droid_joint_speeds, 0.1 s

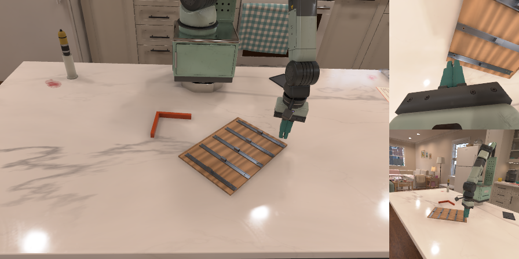R joints -48 59 -19 96 34 30 -155, 422 252 50, 1 0 -100, -31 -95 0, 4. Camera 1155 -93 649, -78 5 -62, 3 100 4

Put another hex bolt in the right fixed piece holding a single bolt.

[0.17, 0.03, 0.23, -0.04, -0.32, -0.09, 0.15, 1.00]
